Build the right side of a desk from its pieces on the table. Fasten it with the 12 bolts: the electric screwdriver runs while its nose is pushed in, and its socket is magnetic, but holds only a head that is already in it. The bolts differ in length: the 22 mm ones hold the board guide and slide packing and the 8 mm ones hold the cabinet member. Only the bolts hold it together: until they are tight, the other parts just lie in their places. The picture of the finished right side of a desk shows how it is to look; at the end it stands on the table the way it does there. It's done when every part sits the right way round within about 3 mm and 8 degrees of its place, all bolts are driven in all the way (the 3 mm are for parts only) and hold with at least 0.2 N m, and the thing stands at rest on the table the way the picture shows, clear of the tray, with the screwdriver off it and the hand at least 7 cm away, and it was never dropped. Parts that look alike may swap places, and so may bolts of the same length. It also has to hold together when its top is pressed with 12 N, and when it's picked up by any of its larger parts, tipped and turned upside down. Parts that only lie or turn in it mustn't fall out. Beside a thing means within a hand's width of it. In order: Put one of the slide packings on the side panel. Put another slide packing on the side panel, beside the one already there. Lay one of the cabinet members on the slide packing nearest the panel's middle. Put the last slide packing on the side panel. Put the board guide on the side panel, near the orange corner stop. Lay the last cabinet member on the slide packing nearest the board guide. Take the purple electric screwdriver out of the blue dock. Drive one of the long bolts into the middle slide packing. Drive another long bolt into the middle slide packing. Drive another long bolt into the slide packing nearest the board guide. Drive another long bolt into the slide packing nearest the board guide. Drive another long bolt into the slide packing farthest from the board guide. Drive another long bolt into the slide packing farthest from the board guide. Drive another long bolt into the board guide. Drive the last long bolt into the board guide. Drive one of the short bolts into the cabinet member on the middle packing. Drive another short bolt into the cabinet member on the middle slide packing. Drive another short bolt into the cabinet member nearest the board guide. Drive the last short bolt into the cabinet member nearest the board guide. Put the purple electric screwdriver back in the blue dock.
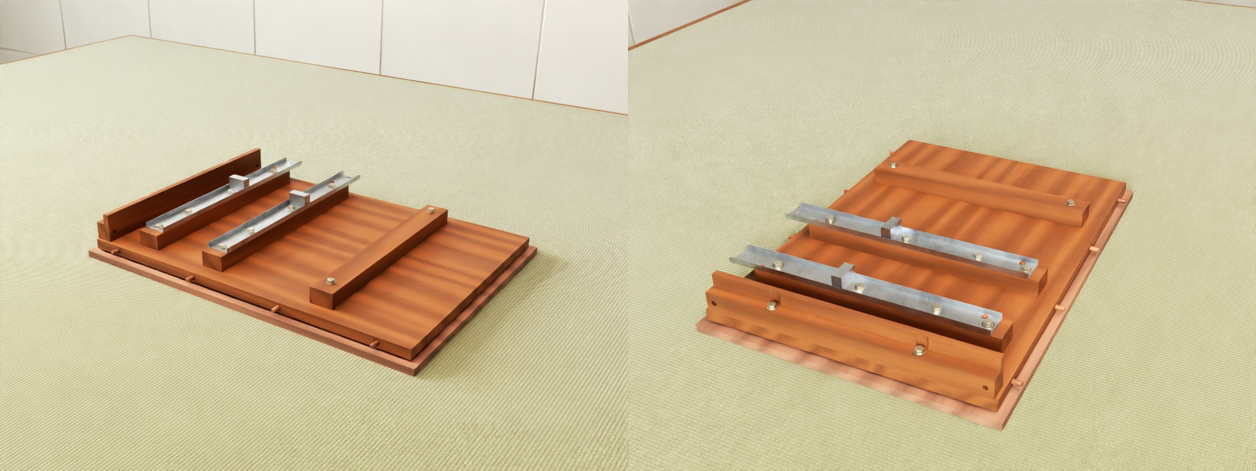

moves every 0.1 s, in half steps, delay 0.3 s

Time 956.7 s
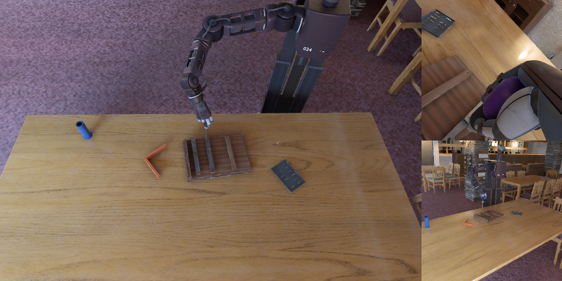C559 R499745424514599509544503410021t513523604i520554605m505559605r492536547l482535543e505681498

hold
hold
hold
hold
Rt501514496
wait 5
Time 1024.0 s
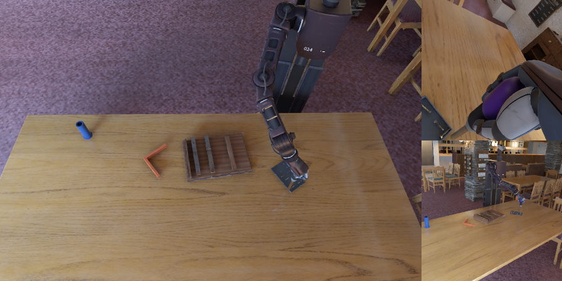C559 R594758365510599498580491440022t513521604i520554604m506557604r492536547l482535543e554701441

R497506534478466504500
R499506534478468506500
R496506532478470506500m500492498
R494506532478470506500t500516496
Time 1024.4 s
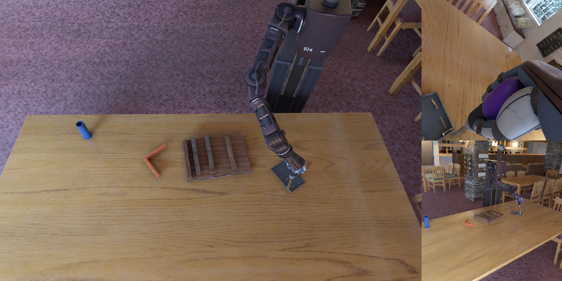C559 R592759371511598486591484461022t513521604i520554604m506557604r492536547l482535543e547704446

R492508530478470506500
R494512532476470508500
R496512530476472510500m499492497e478506520
R498512530476472512500
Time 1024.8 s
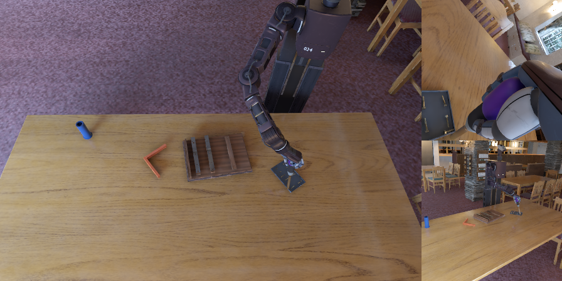C559 R591760376511596474597484483022t514521605i520554604m506557605r492536547l482535543e542707451

R496512528476472512500
R496514530476472514500
R496514528476472514500
R496514528476474514500
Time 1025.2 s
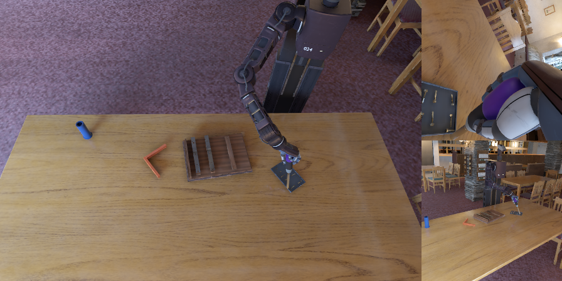C559 R590763381511591461599491505022t514521605i520554604m505557605r492536547l482535543e538708455

R496514526476474514500
R496516526476476516500
R498520528474476518500
R498520528474478518500
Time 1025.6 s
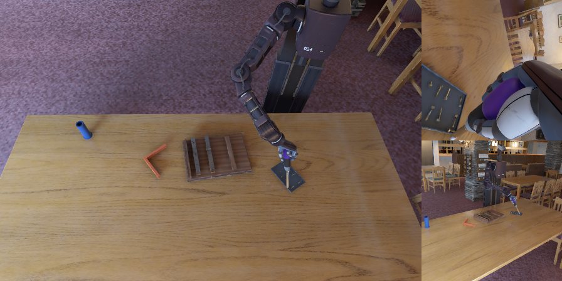C559 R589766386511585448597502523022t514521605i520555604m505557605r492536547l482535543e535710460

R496520528474478518500
R498520528474480518500
R498524530474482518500e482502520
R498528530474484516500
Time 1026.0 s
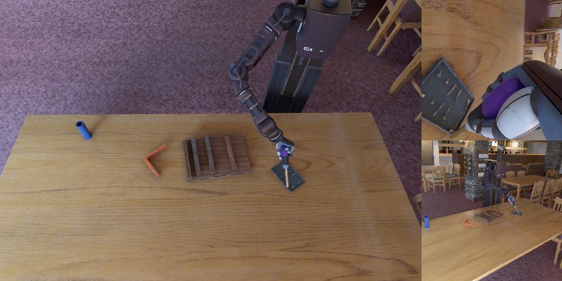C559 R588771391510575434590521538022t514521605i520555604m505557605r492536547l482535543e532712464

R496526528474484518500
R498526530474486518500t499515496
R500524526476488516500
R500520524480490512500
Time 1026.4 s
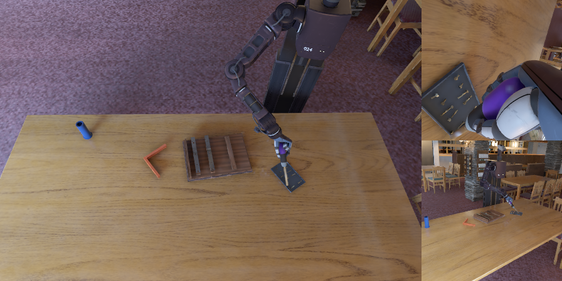C559 R587775396510565424583536542022t514522605i520555604m505557605r492536547l482535543e529713468

R500512514486492510500
R502506510492496508500
R502504506494498504500
hold
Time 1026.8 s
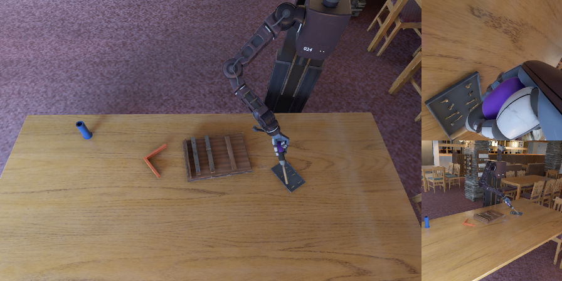C559 R586780400511554416575551542022t513522605i520555604m505557605r492536547l482535543e527715472

hold
hold
hold
hold
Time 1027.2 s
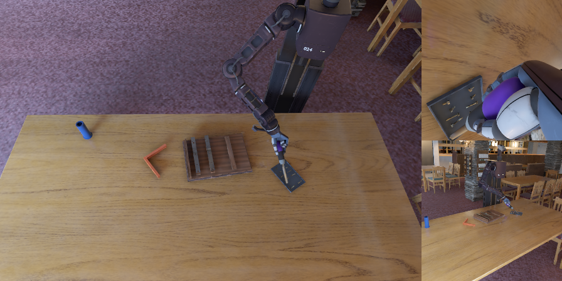C559 R586781401510551415573554541022t513522605i520555604m505557605r492536547l482535543e527716473

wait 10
Rm500491496
hold
hold
Ri498494499
hold
hold
hold
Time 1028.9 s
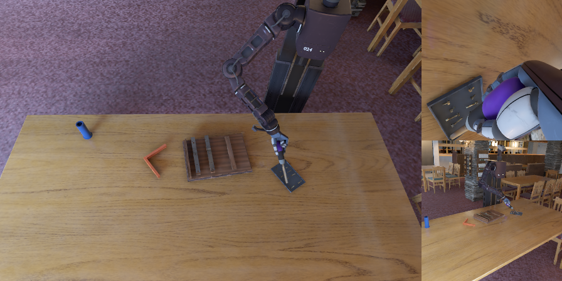C559 R586781401510551415573554542022t513522605i519555605m506557604r492536547l482535543e527716473

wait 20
Rt499514496i500494498
hold
hold
hold
hold
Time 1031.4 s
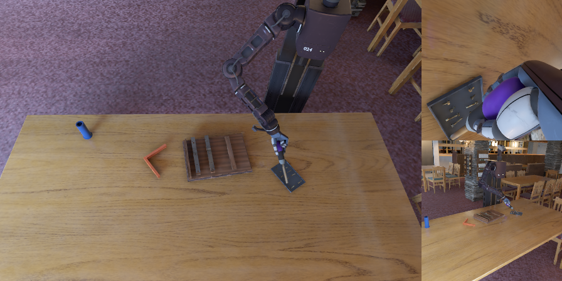C559 R586781401510551415573554542022t513522605i520555605m506557604r492536547l482535543e527716473

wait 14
Rt500515496
hold
hold
hold
R502498500
R502500498
R502504496500498500500
R502506496
R502506496
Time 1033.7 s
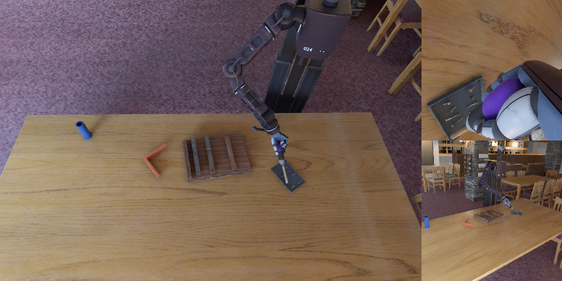C559 R586781401510551415573554542022t513522605i520555604m506557604r492536547l482535543e528716473

R504506496
R502506494
R502504492
R504500492
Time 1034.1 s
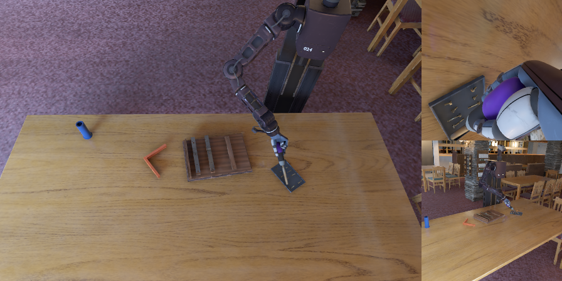C559 R586782399511551415573554542022t513522605i520555604m506557604r492536547l482535543e529716472

R506498494
R506498496500500502500
R506498496
R504498496
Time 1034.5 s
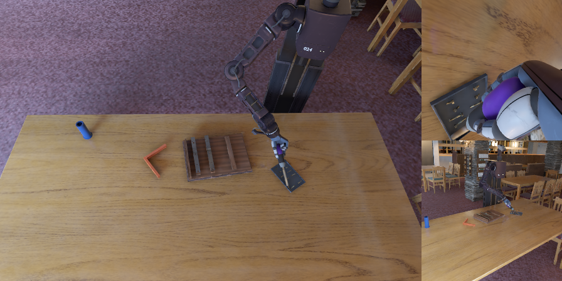C559 R587783398511551415573554542022t513522605i520555604m506557604r492536547l482535543e530716470

R504498496
R504498496
R506498496t501515496
hold
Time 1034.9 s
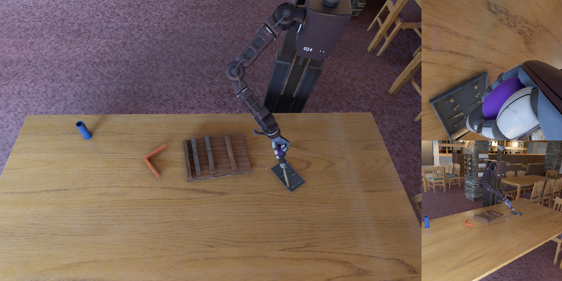C559 R587783397511552415572554542022t513522605i520555604m506558604r492536547l482535543e530716469

R502498500
Rm499492497
hold
hold
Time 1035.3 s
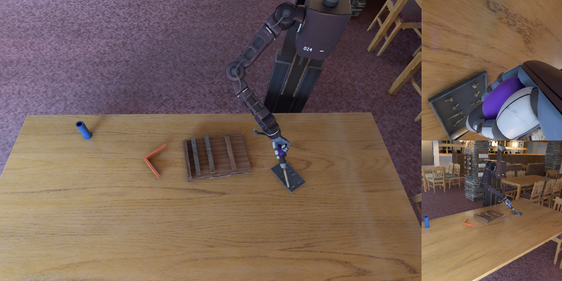C559 R588783397511552415572554542022t513522605i520555604m506557604r492536547l482535543e531716469

Rm500491497
hold
hold
hold
R502500498
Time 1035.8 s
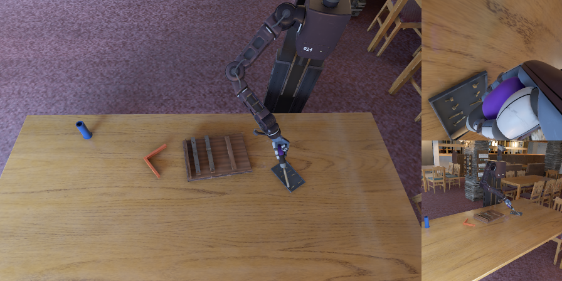C559 R588783397511552415572554542022t513522605i520555604m506558604r492536547l482535543e531716469

R500502498498500498500
R502502496
R502504496498500500500
R514510502492506506500i498494498
R516520506484508508500
R510530508474502508500
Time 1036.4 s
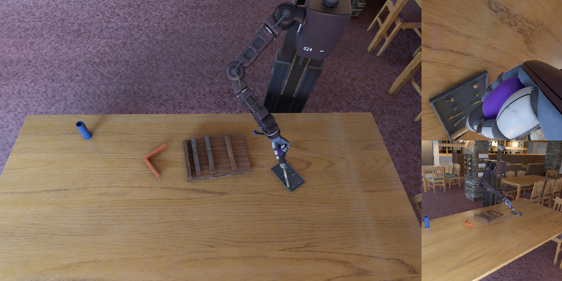C559 R587783397511551414573555542022t513522605i520555604m506558604r492536547l482535543e531716469

R496532506472492510500
R484520498480482512500
R478504490492478514500
R482486484504480518500t499515495m500492497
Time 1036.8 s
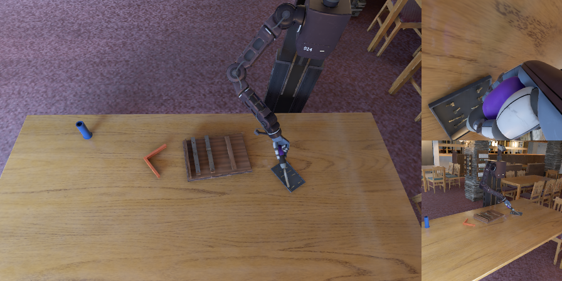C559 R588788398508539408570563533022t514522605i519555604m506557604r492536547l482535543e533723475

R492474484514486520500
R508470486518496520500t499514496e503460454
R522474492514506520500
R528492500502512516500
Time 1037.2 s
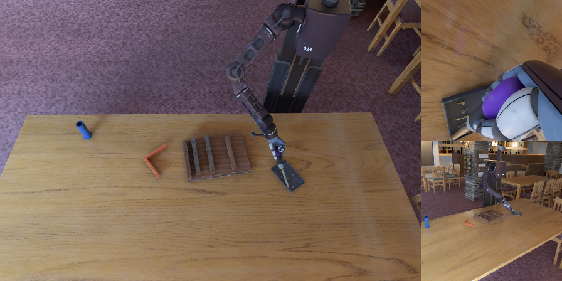C559 R585787397515541410558570542022t514522604i519555604m506558604r492536547l482535543e530715468

R524510506488512512500t499514496
R512526508476504510500
R498532508472494510500
R484524500478482512500i500494499
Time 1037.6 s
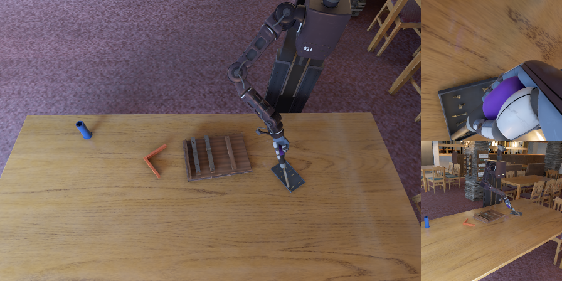C559 R588785397506545411552575541022t514522604i519555604m506557604r492536547l482535543e533716467

R476506492490476514500
R482484484506478518500
R492470480516484520500
R510468484518496520500i499494498
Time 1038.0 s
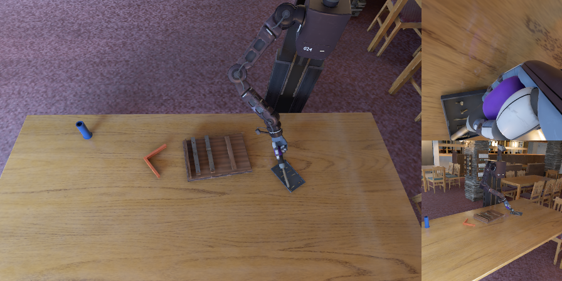C559 R586789398511533406543583534022t514522604i520555605m506557604r492536547l482535543e533720470

R522476492514506520500
R528494502502512516500
R526510506488512514500
R512528510476504510500
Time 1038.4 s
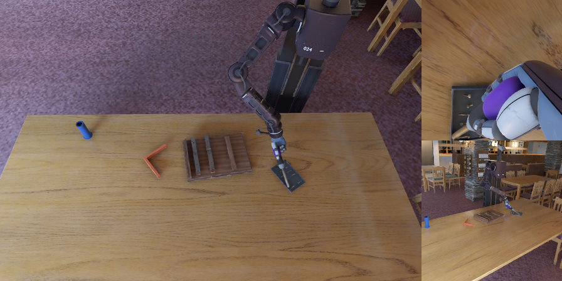C559 R586784396510544411531584545022t513522604i520555604m506558604r492536547l482535543e533712462

R498532508472494510500
R482522500480482510500
R478506492492476514500
R482484484506478518500
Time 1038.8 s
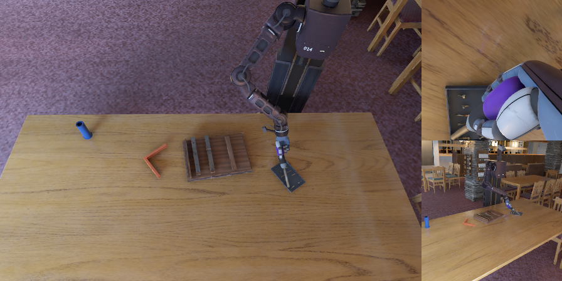C559 R588788398504533406526591533022t513522604i520555604m506558604r492536547l482535543e536719466

R492474482514484522500
R510468484518496522500
R524476492514506520500
R528494500502512516500
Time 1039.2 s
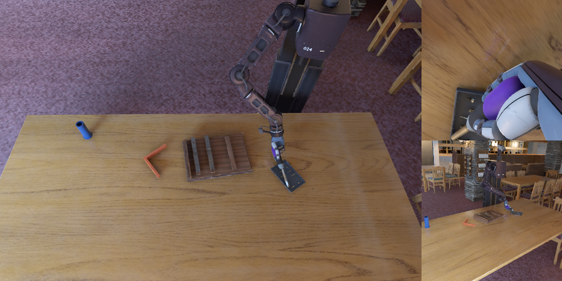C559 R584786397513535407511593536022t513522604i520555604m506558604r492536547l482535543e534714463

R524512508488512512500
R512528510476504510500
R498532506472492510500
R484522500480482512500
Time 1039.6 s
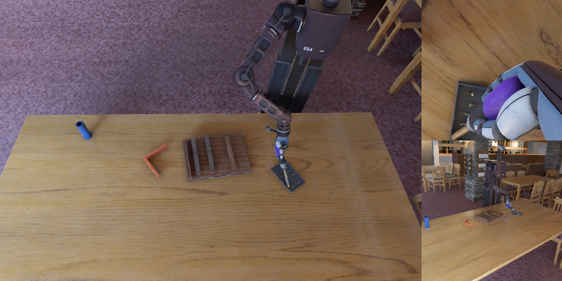C559 R588785397504538408503592538022t513522604i520555604m506558604r492536547l482535543e539714458

R478506492492476514500
R484484486506478518500
R492470484516484520500
R508468486518496520500e515456450
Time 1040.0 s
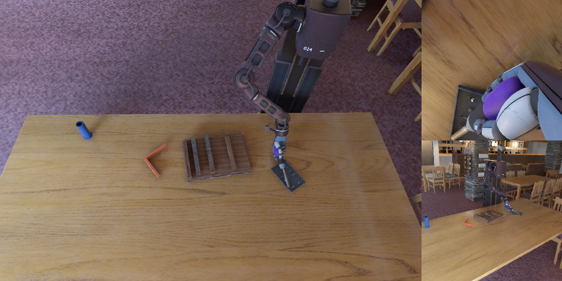C559 R586788398510526404493597525022t513522604i520555604m506558604r492536547l482535543e539718462

R522476492514506520500
R530494500502512516500
R526514508488512514500
R512528508478504510500t500515496
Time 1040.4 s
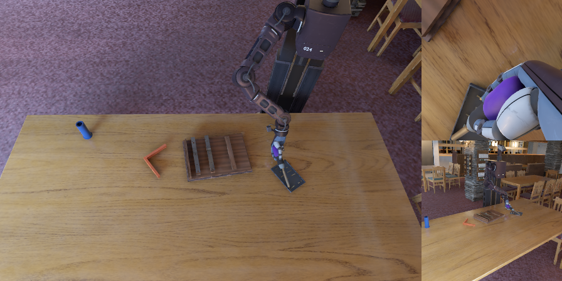C559 R586784396511536407480592534022t513522604i520555604m506558604r492536547l482535543e540710455

R498532506474494510500
R484522500480482512500
R476506492492476514500
R482486486506478518500
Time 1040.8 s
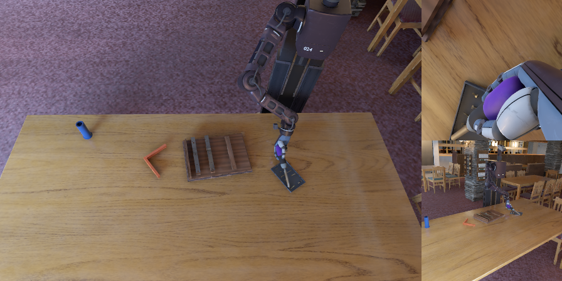C559 R588787398505526404474594524022t513522604i520555604m506558604r492536547l482535543e545717456

R492472482516484522500
R510470486518496522500
R522474490516506518500
R520484494510508512500
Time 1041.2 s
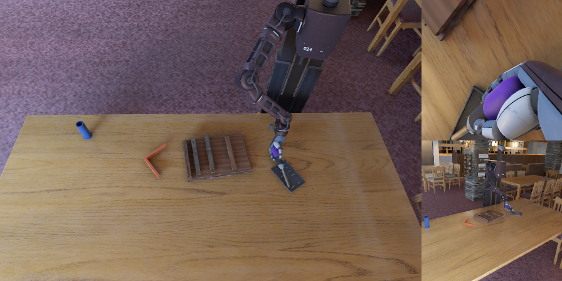C559 R584786396515528405461590520022t513522604i520555604m506558604r492536547l482535543e542713455

hold
hold
Rt501515496
hold
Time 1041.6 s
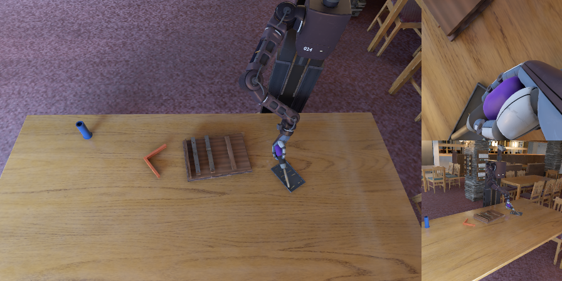C559 R587783396510536407455585528022t513522604i520555604m506558604r492536547l482535543e546710450

hold
R504500496
R504498498
R502496504
R502492508
R500488512
R500484516
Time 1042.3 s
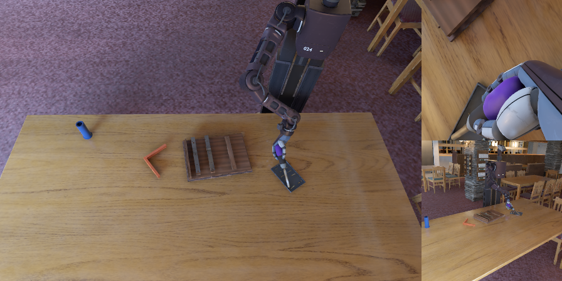C559 R587782396510536407455585528022t513522604i520555604m506558604r492536547l482535543e546710450

R494482516
R490482514
R484486510t502514496
R480488510
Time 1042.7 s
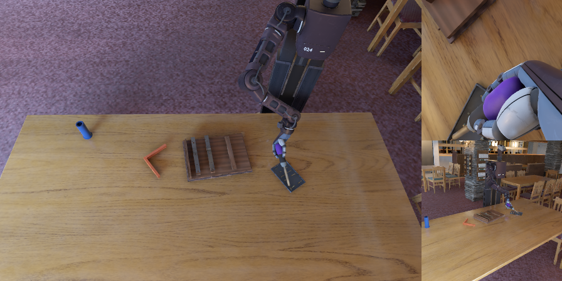C559 R587780398510536407454585528022t513522604i520555604m506558604r492536547l482535543e544709451

R482492506
R488494504
R496496502
hold
